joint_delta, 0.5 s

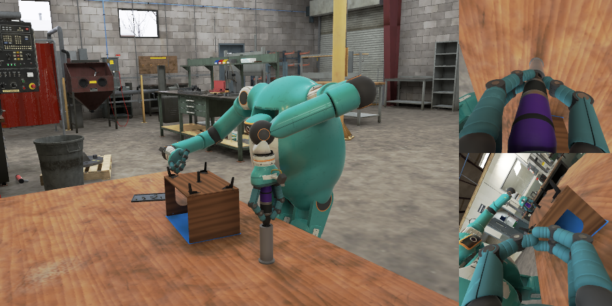R joints 13 54 -17 96 -34 62 -134, 399 -191 940, 17 99 0, 60 -10 -79, 0, tips 0 -4 128, 12 4 130, -12 4 130. L joints 82 87 -88 99 -84 72 28, 429 431 906, -3 5 -100, 100 0 -3, 17, tips 0 19 144, 12 -9 145, -12 -21 145. Torso joints 483. Base. Camera 1099 1338 1319, -51 -84 -20, -85 52 -3

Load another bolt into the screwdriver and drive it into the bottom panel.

R499495494491499504498500t500503498i500497498m500498499 L493485477488497478498485t500471485i500506497m500533483 T503 B500500500
